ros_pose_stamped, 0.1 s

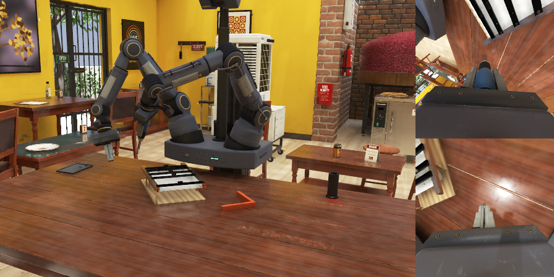R 380 -353 85, 24 41 -88, 50 -83 -25, 2. L 439 -140 240, -33 -45 -83, 93 2 -38, 34. Base. Camera 1743 776 535, -88 -42 -20, -44 90 2
right_pose: {position: {x: 0.3803, y: -0.3532, z: 0.0850}, orientation: {x: -0.941, y: -0.235, z: -0.169, w: 0.174}}
right_gripper: {position: 0.0016}
left_pose: {position: {x: 0.4390, y: -0.1398, z: 0.2404}, orientation: {x: 0.636, y: 0.714, z: -0.291, w: 0.030}}
left_gripper: {position: 0.0340}
base: {forward: 0.0000, left: 0.0000, turn_left: 0.000}

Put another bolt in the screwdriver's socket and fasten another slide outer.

right_pose: {position: {x: 0.3787, y: -0.3240, z: 0.0877}, orientation: {x: -0.914, y: -0.302, z: -0.188, w: 0.195}}
right_gripper: {position: 0.0000}
left_pose: {position: {x: 0.4347, y: -0.1445, z: 0.2377}, orientation: {x: 0.616, y: 0.727, z: -0.303, w: 0.031}}
left_gripper: {position: 0.0239}
base: {forward: 0.0000, left: -0.0001, turn_left: 0.000}
